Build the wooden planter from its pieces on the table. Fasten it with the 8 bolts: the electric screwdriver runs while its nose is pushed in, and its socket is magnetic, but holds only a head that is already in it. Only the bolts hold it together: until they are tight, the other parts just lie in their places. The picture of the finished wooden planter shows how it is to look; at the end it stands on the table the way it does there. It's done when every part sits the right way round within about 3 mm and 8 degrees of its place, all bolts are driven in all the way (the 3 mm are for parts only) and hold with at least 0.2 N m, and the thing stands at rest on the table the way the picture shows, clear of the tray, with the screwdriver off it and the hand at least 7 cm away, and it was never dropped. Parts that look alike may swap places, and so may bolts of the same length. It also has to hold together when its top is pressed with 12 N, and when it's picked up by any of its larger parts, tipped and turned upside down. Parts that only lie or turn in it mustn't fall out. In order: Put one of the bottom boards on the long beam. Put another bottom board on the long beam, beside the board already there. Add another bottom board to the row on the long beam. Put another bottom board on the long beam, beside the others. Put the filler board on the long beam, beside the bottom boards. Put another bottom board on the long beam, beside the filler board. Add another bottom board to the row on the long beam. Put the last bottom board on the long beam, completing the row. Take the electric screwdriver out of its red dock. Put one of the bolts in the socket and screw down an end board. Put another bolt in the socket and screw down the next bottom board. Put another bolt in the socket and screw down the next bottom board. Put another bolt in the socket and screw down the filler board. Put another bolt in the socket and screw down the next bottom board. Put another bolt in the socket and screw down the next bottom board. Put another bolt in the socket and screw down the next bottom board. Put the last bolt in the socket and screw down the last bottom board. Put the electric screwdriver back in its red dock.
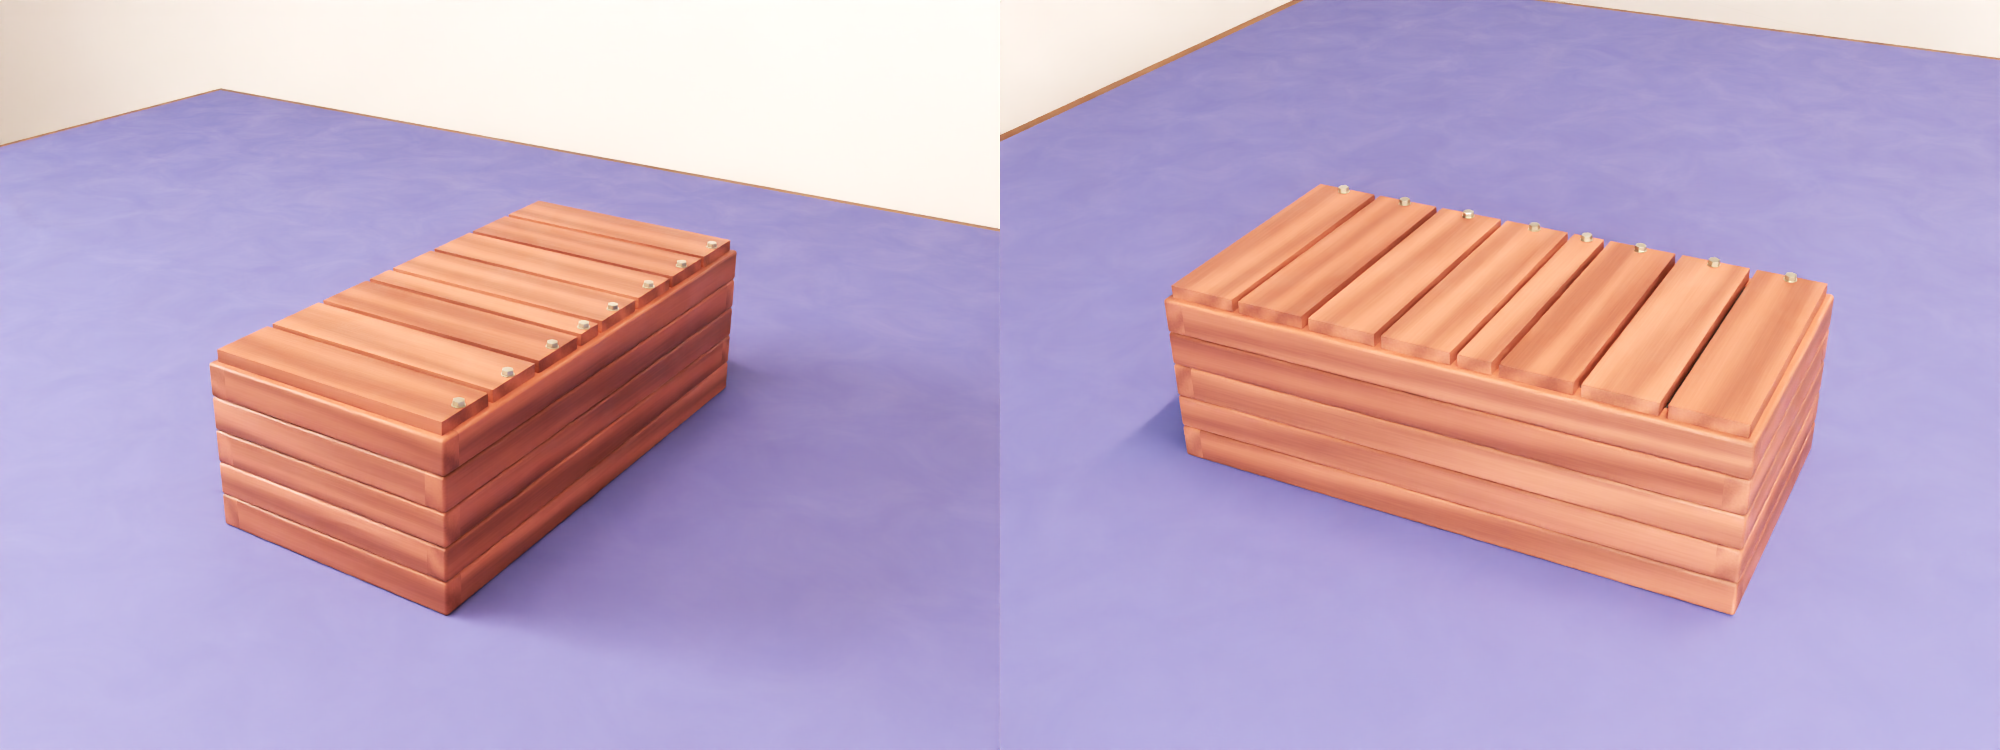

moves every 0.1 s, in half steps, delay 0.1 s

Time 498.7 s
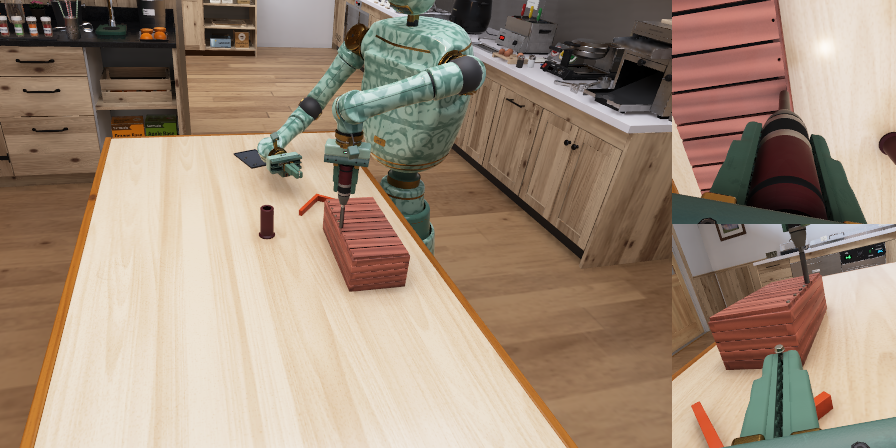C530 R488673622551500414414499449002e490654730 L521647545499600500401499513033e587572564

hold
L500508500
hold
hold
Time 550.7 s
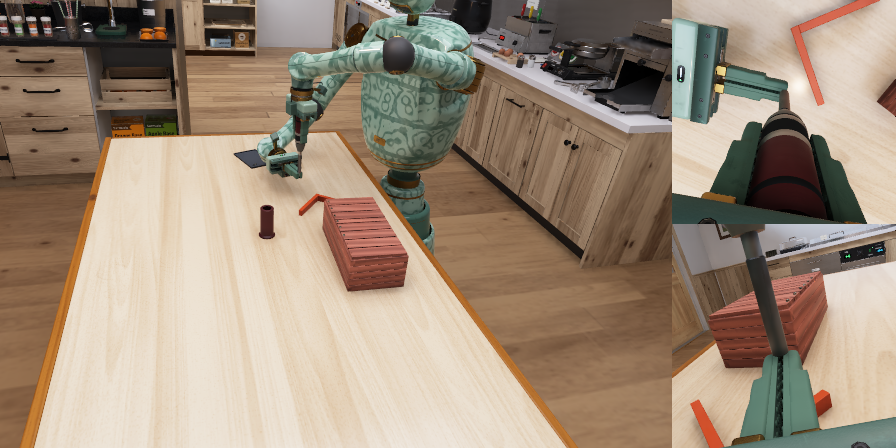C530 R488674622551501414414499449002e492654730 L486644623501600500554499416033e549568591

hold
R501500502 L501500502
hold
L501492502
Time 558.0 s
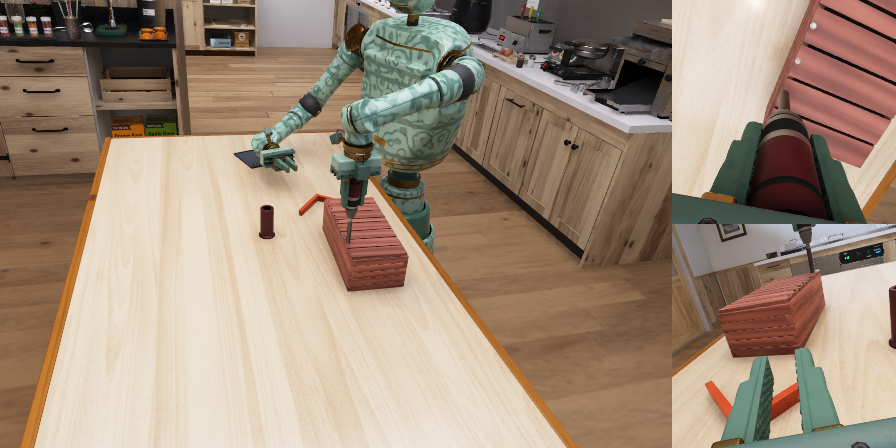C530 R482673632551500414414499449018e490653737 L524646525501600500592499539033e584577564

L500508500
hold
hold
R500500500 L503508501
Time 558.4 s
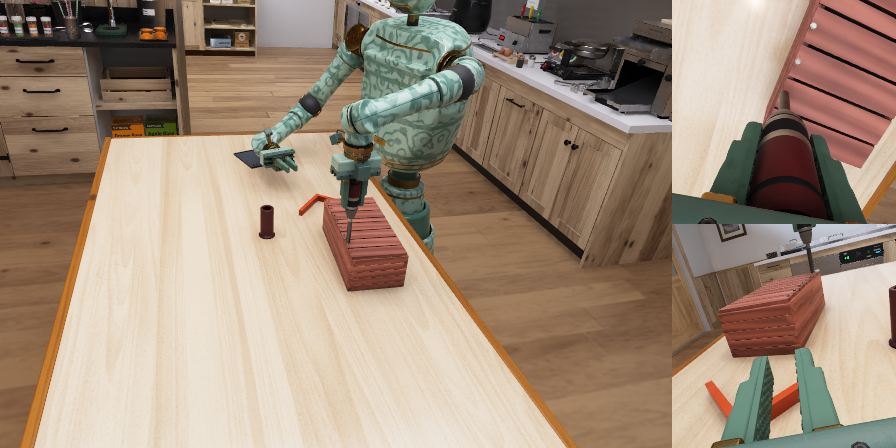C530 R482673632551500414414499449018e490653737 L524646525501600500592499539033e584577564

hold
hold
hold
hold
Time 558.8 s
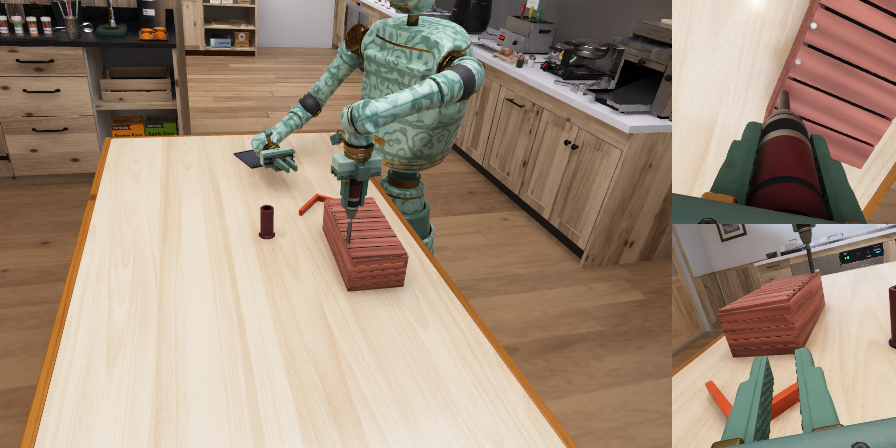C530 R482673632551500414414499449018e490653737 L524646525500600500592499539033e584577564

hold
hold
hold
L500508500
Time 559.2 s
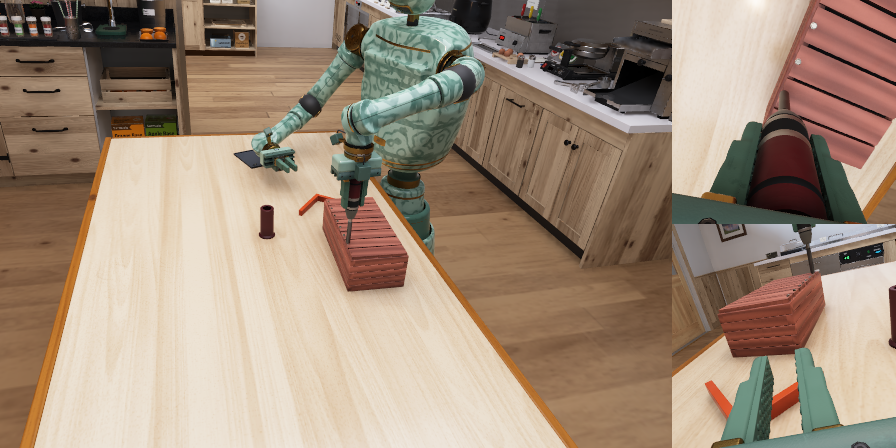C530 R482673632551500414414499449018e490653737 L524646525501600500592499539033e584577564

hold
hold
hold
hold
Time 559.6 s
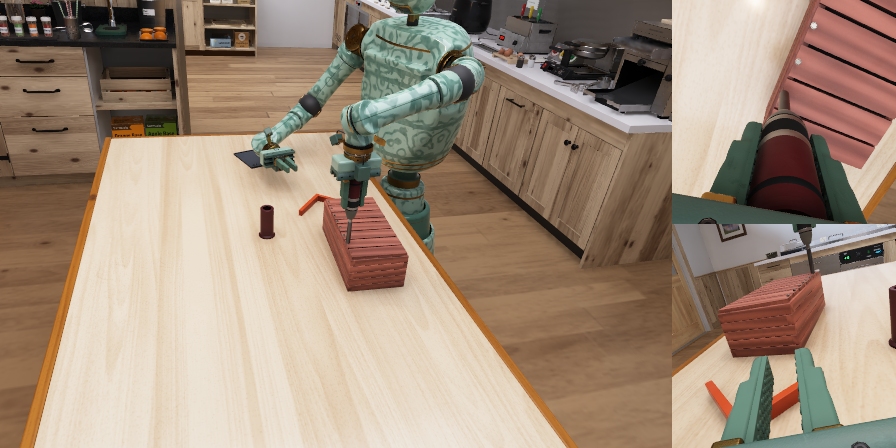C530 R482673632551500414414499449018e490653737 L524646525501600501592499539033e584577564

L501508502
hold
hold
hold
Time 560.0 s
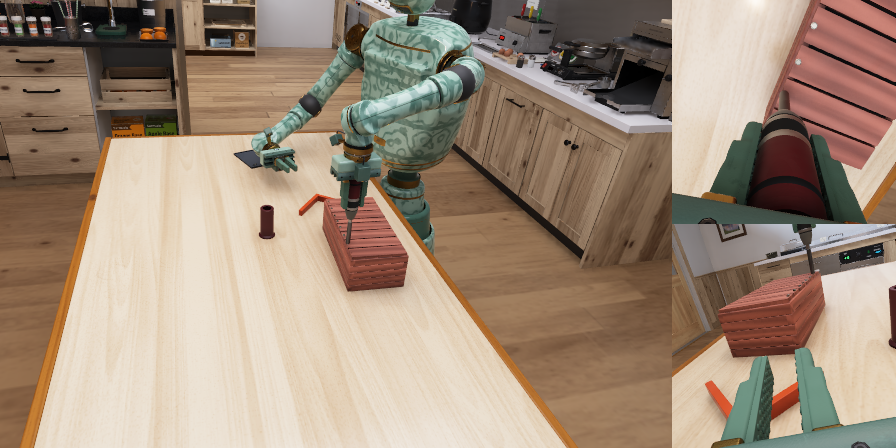C530 R482673632551500414414499449018e490653737 L524646525501600500592499539033e584577564

L500508500
hold
L501508502
hold
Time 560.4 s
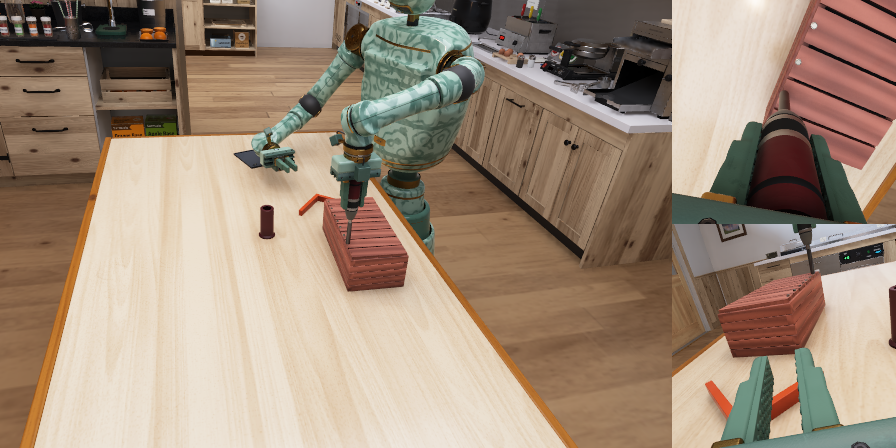C530 R482673632551500414414499449018e490653737 L524647525501600500592499539033e584577564

hold
hold
L500508500
hold
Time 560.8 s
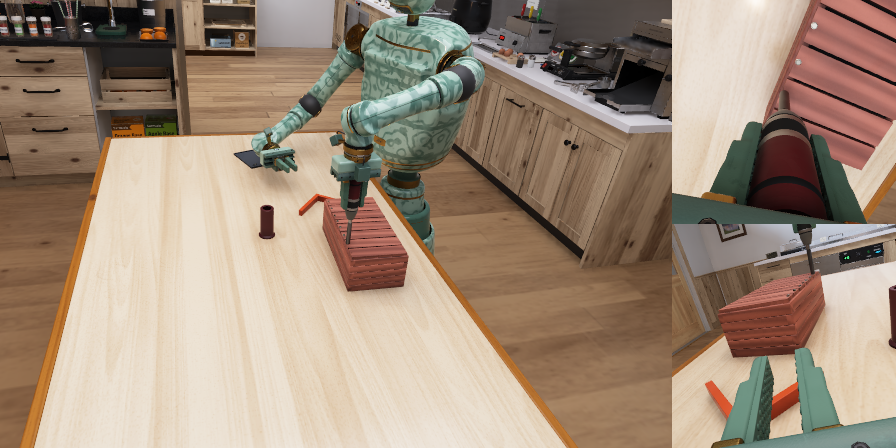C530 R482673632551500414414499449018e490653737 L524647525501600500592499539033e584577564

hold
hold
hold
hold
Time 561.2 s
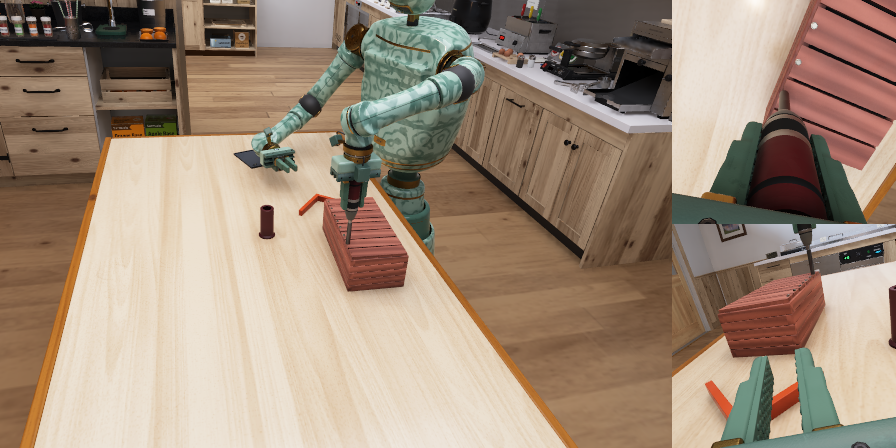C530 R482673632551500414414499449018e490653737 L524647525501600500592499539033e584577564

hold
hold
hold
hold
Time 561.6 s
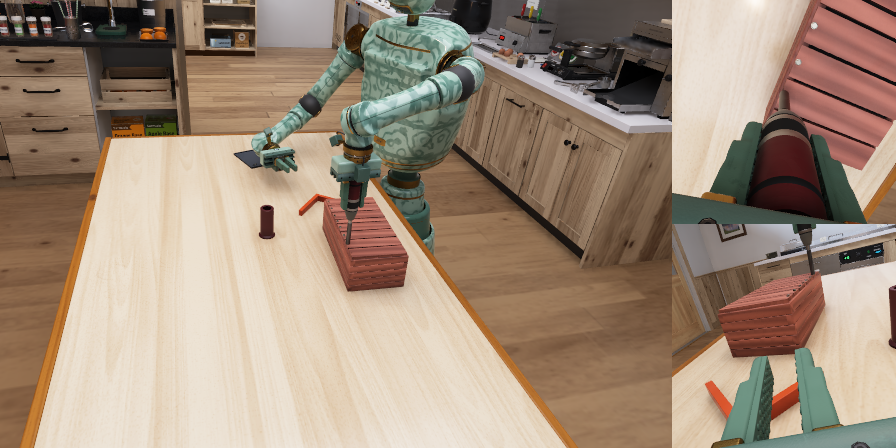C530 R482673632551500414414499449018e490653737 L524647525501600500592499539033e584577564

hold
hold
hold
hold
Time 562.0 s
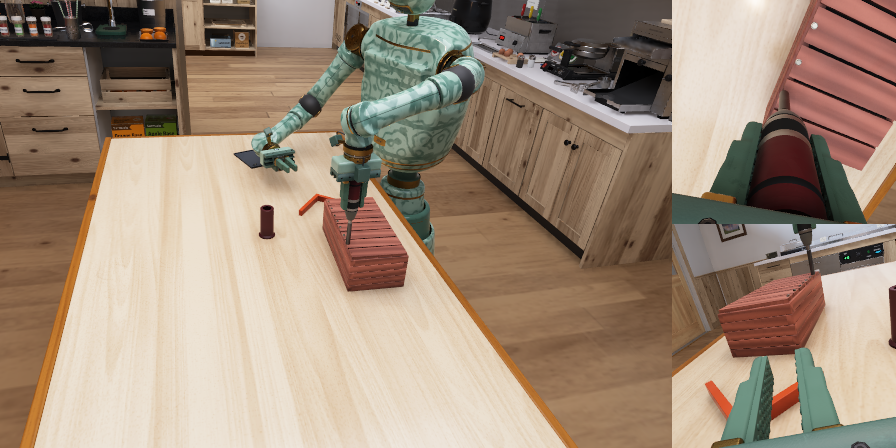C530 R482673632551500414414499449018e490653737 L524647525501600500592499539033e584577564

hold
hold
hold
hold
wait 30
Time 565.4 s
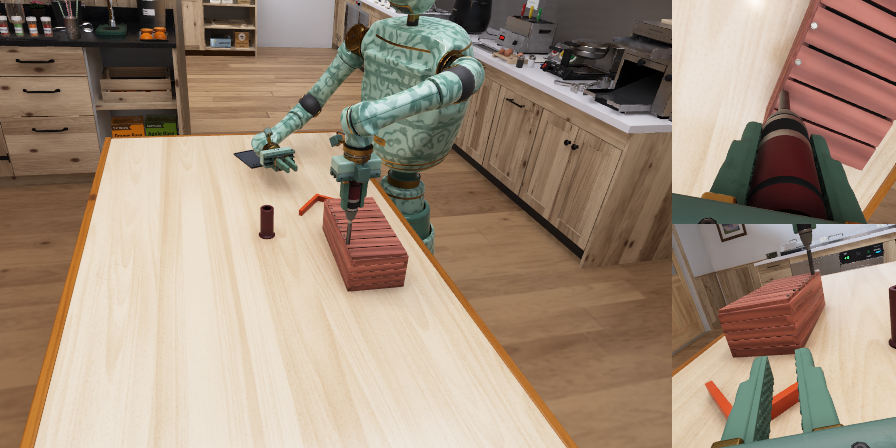C530 R482673632551500414414499449018e490653737 L524647525501600500592499539033e584577564

hold
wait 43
R499492514502496508500 L501496502
R495484532504494520503 L501482502
R487486548509486541500 L501468502
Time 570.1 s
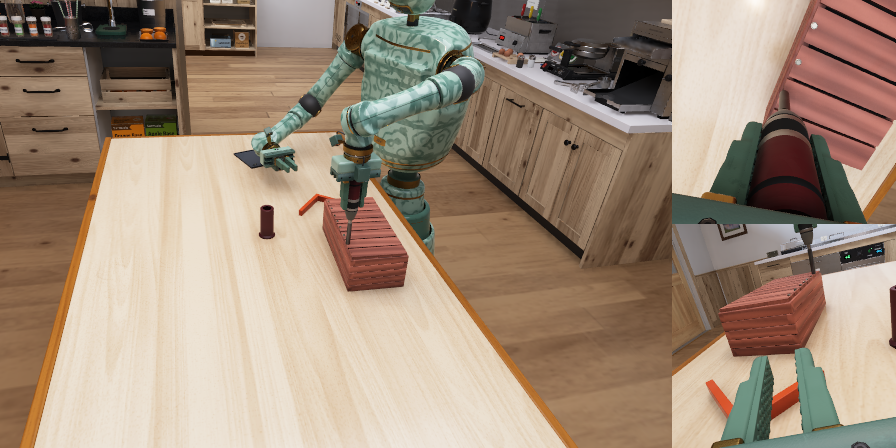C530 R482673633552502415415498448018e489653739 L524646525501600500592499539033e584577564

R481498558511478562497 L501448502
R472510561513472575497 L501446502
R465520560514470579500 L501452502
R459524559514468579497 L500468500
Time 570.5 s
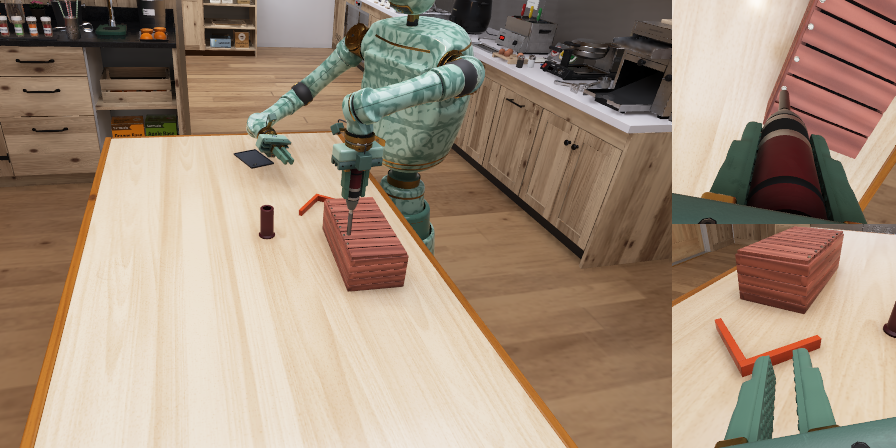C530 R478673645557530423429470436018e480643748 L524638525500600501592499539033e585573565

R455522559513468577500
R452520558513466577497
R450518559513464577500 L501498502
R447516561513462577500
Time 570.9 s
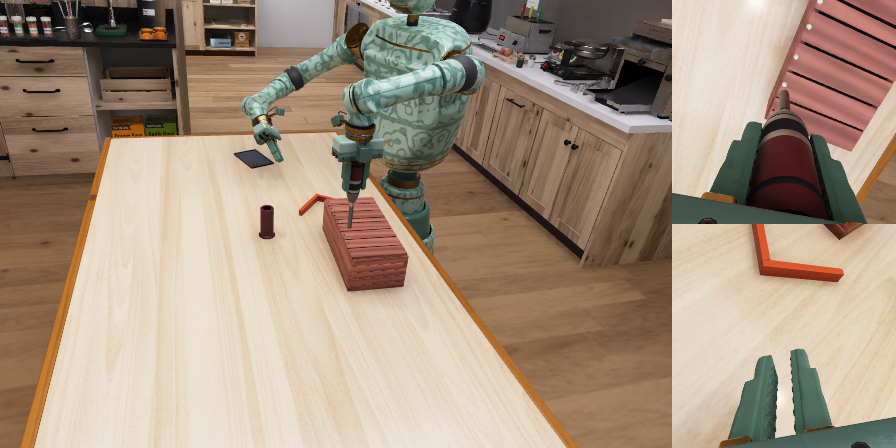C530 R468678657544567440471447420012e472631755 L524635525501600501592499539033e584571565

R447516561513460575500
R445514562515458574500
R443512563514456572500
R444516565513454570503
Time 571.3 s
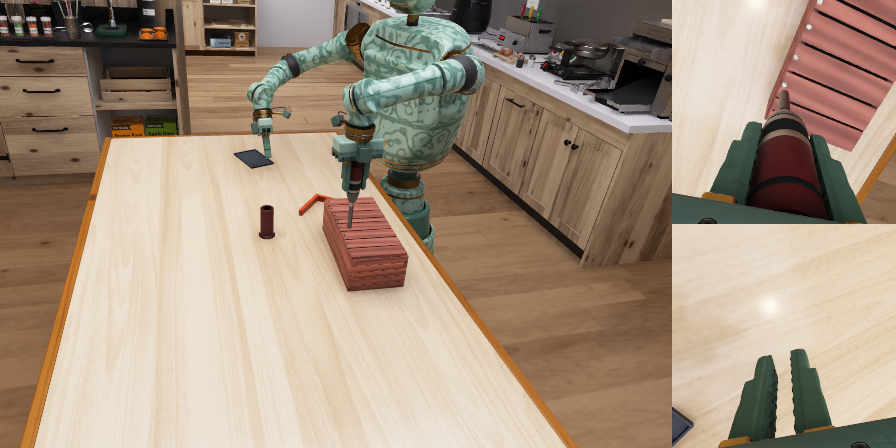C530 R456682670514589457525455415012e468621762 L524635525501600501592499539033e584571565

R443522567515452569500
R450530566515458560497
R457540562512464548500
R470546546509476529497
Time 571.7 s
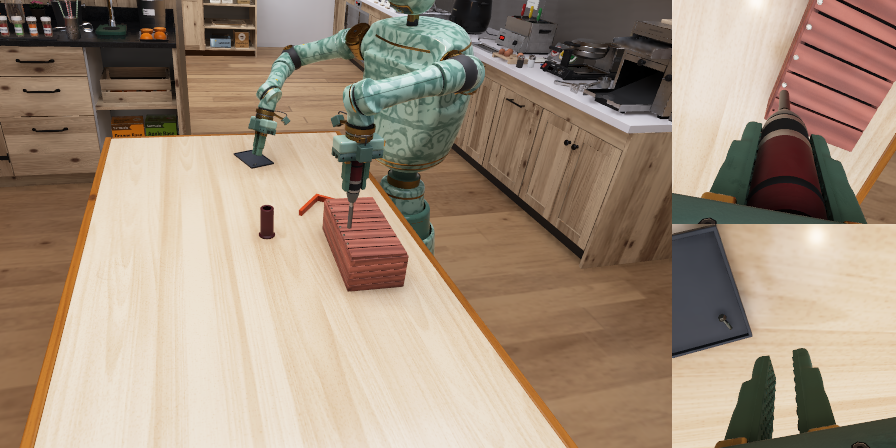C530 R444686684482592466568487428014e470615770 L524635525501600501592499539033e584571565

R486542524
R497528506
R501512502
hold
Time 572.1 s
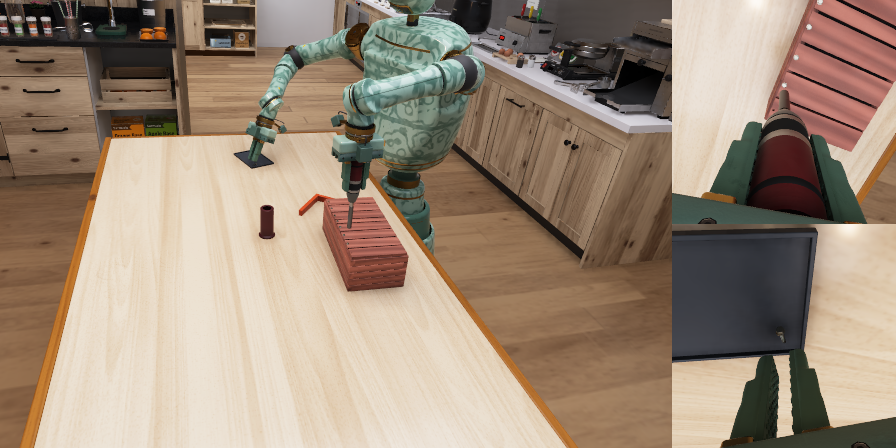C530 R440695690474591467576499435011e472616772 L524635525501600501592499539033e584571565

hold
R501500502498500501503
hold
R501498502500500500497
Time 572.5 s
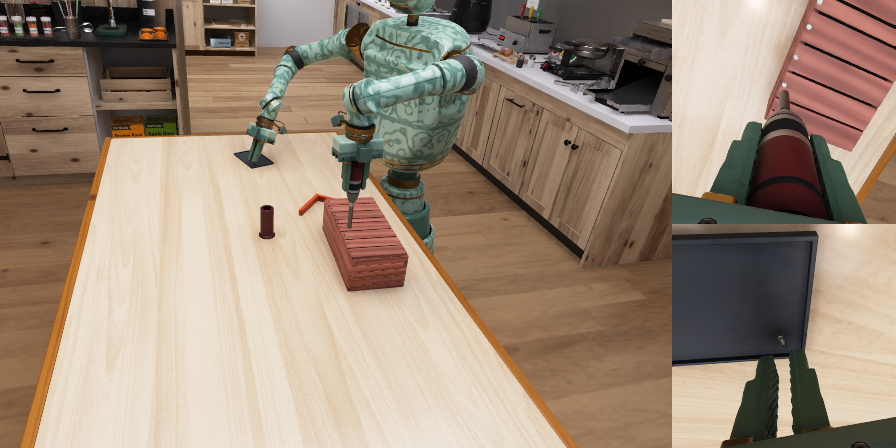C530 R440695690474591467576499435013e472617772 L524635525501600501592499539033e584571565

hold
hold
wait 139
R499504498
R499512498
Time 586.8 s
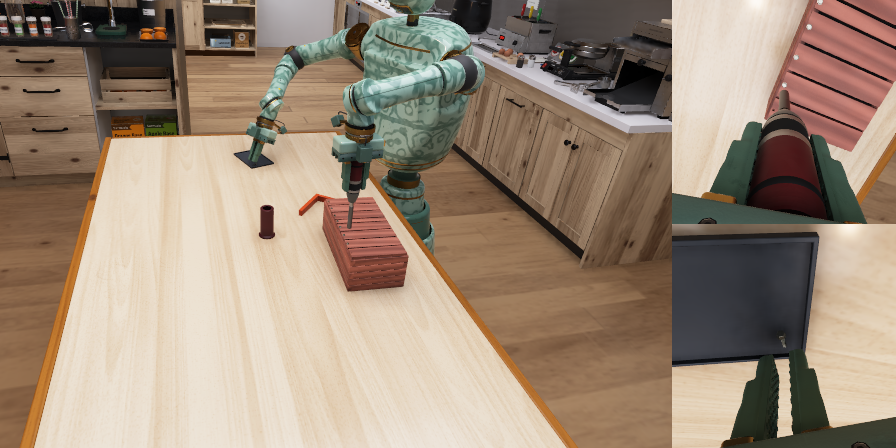C530 R440695690474591467576499435010e472617772 L524635525501600501592499539033e584571565

R499516498
R500514500
R500510500
R501504502
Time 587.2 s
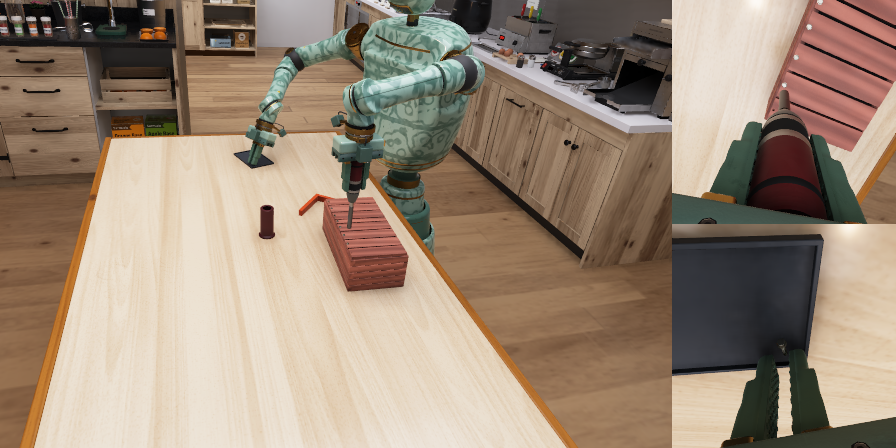C530 R440698690474591467576499435010e472618771 L524635525501600501592499539033e584571565

hold
hold
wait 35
R500498500500500500497
hold
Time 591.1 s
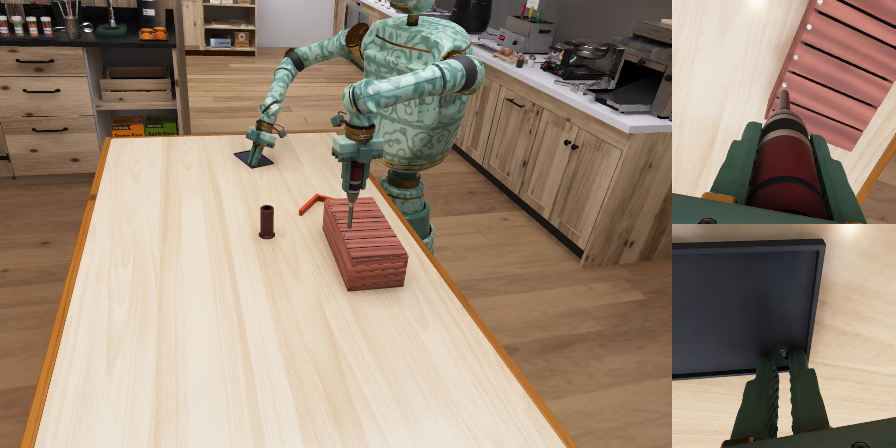C530 R440699690474591467576499435010e472618771 L524635525501600501592499539033e584571565

R501500502500502500497
R503500501
R503500501500500500500
hold
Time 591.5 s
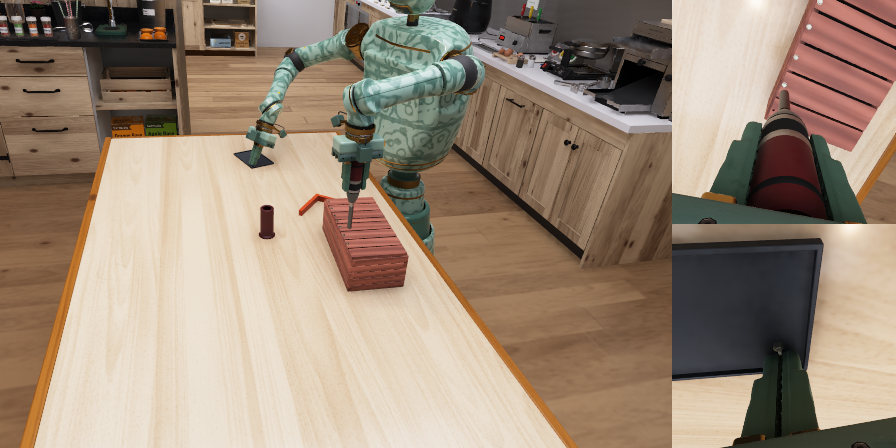C530 R440699690473591467576499435002e472619771 L524635525501600501592499539033e584571565

hold
hold
R500500500500500500507
hold
R499498503500502500500
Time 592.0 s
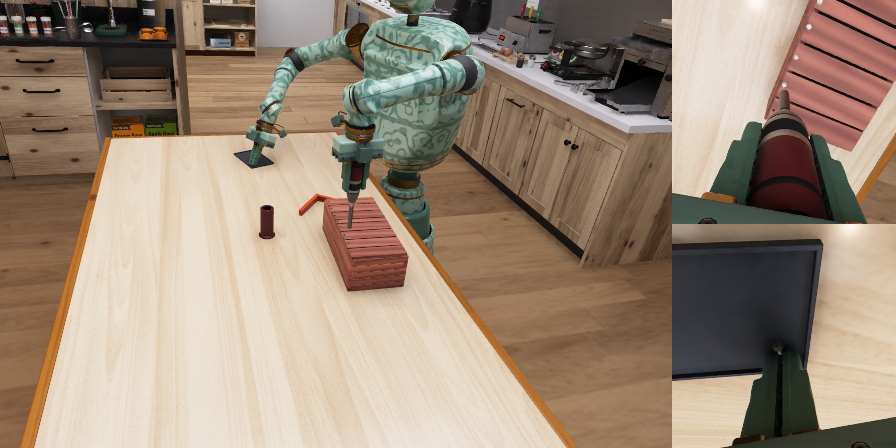C530 R440699690474591467576499435002e472619771 L524635525501600501592499539033e584571565

R498498505500512500500
R499498507500520500500
R500498509500524500500
R500498509502524499500
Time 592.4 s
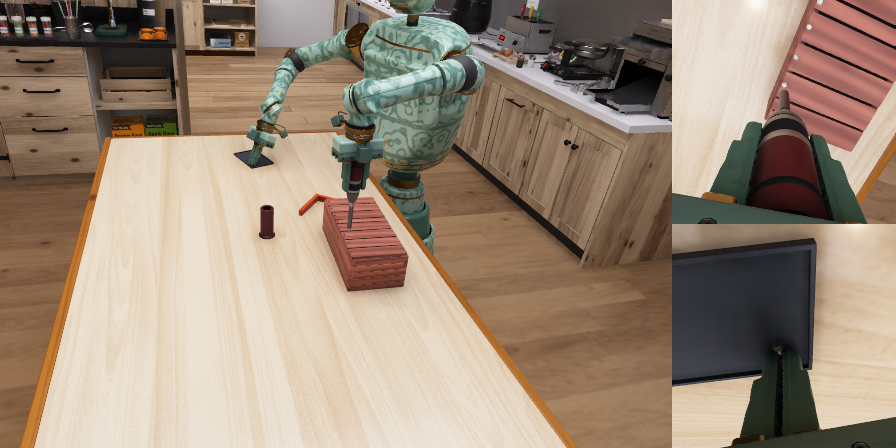C530 R440699691471591470569499428002e472619771 L524635525501600501592499539033e584571565

R499498507502524499500
R498498508500524500500
R498498508500524500500
R499498507500524500500e493496492
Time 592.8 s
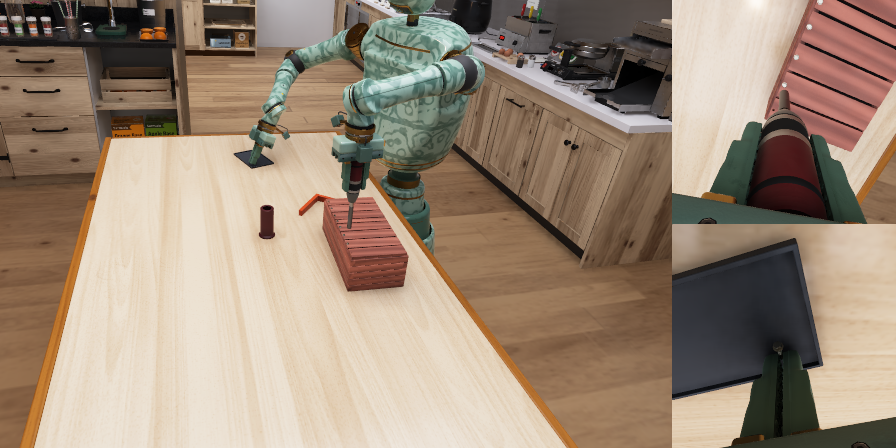C530 R439698693466591476555499416002e472620770 L524635525501600501592499539033e584571565

R501500506500524500500e480474484
R499498507499524503500e469454476
R499498510499522503500e467448473
R499498510500518500500e473458476
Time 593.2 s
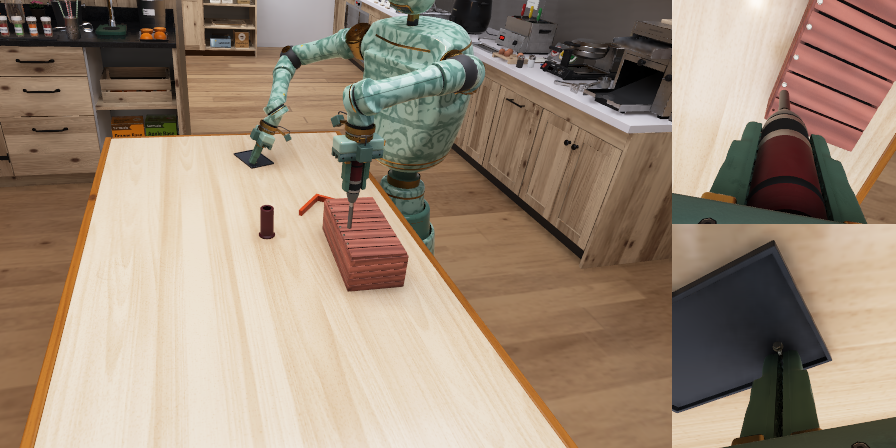C530 R439698694462591482539499408002e469615767 L524635525501600501592499539033e584571565

R499500507500510500500
R502500504500504500515
R502500504500502500507
R501498502500500500497
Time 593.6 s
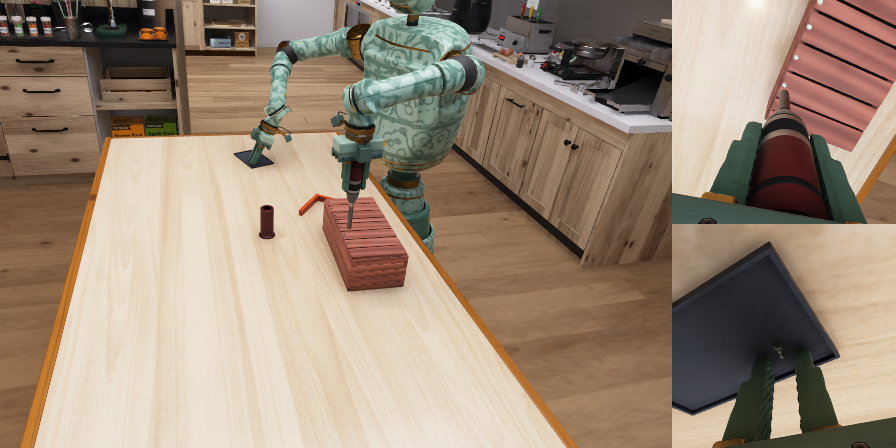C530 R439698695460591485533499406017e465610764 L523635525501600501592499539033e584571565

hold
R500498500500500500497
hold
hold
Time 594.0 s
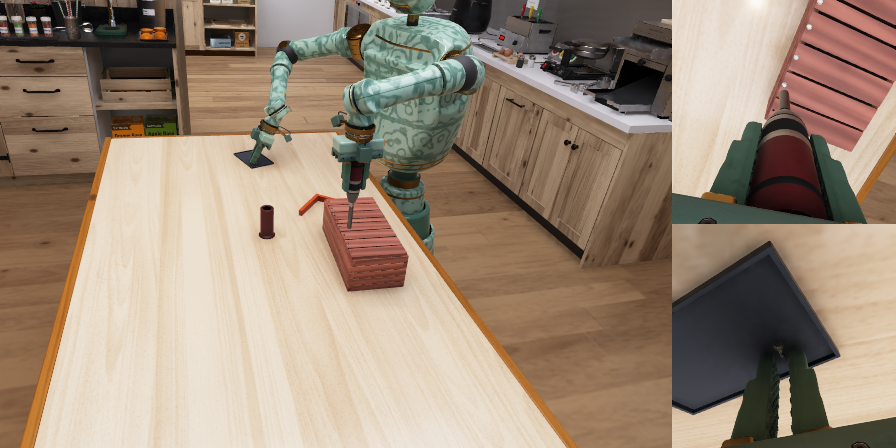C530 R439698695460591485533499406010e465610764 L524635525501600501592499539033e584571565

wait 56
R501494502502500495500
R501482502505500484500
R501472502512500468500
R501472502519500447500
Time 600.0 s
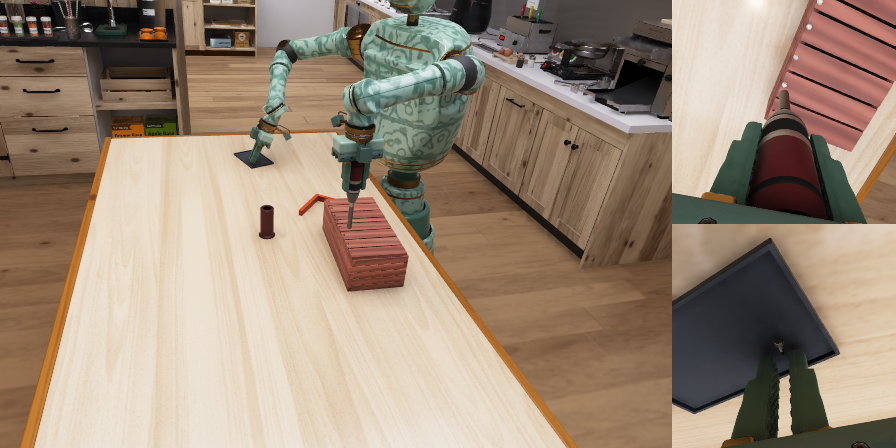C530 R439697695465593486533498406010e465609764 L524635525501600501592499539033e584571565

R502482499519500442500
R502504495512500459500
R503522496506500481500
R503516501
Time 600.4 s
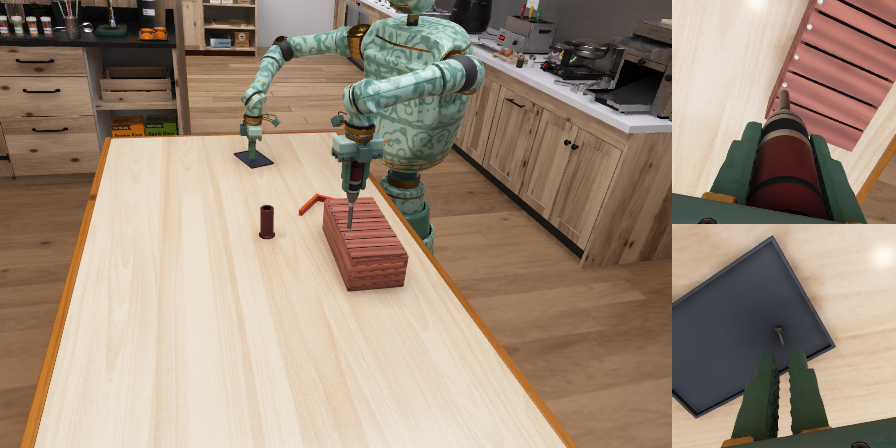C530 R439694695498600497532498405010e461606757 L523635525501600501592499539033e584571565

hold
hold
hold
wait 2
R501500502
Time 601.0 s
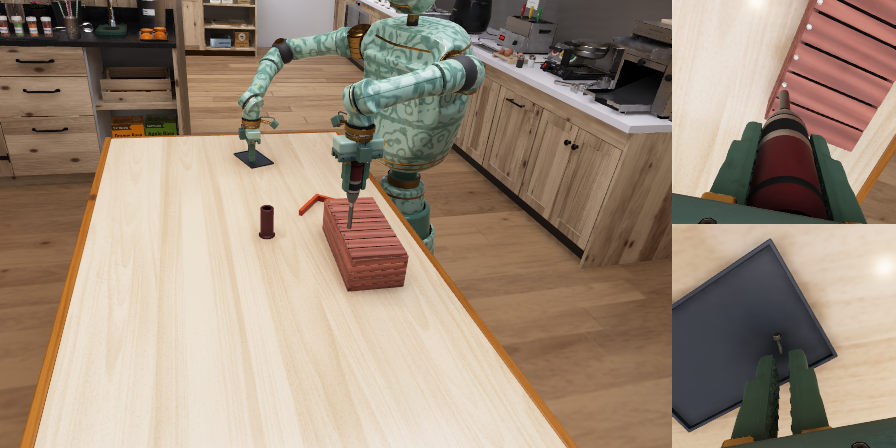C530 R439696695501600498532498405010e461607755 L524635525501600501592499539033e584571565

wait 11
R503504501
R506512503
R506516503
R504514503
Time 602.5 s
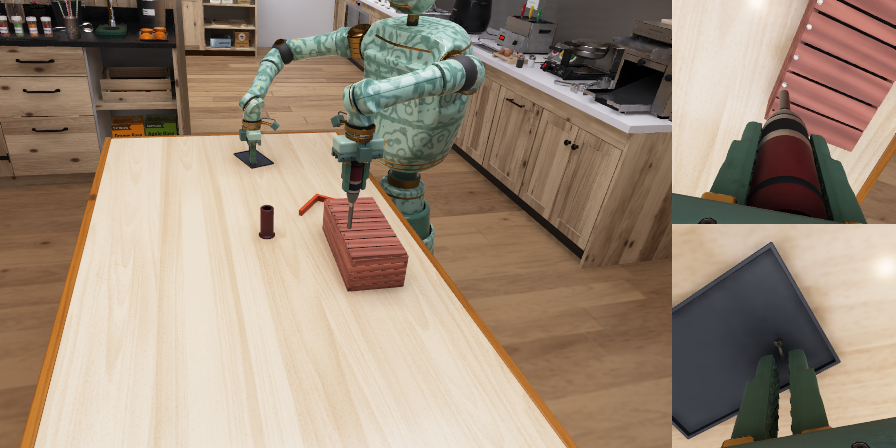C530 R440698696501600498532498405010e461608755 L524635525501600501592499539033e584571565

R501508502
hold
hold
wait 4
R500498500500500500497
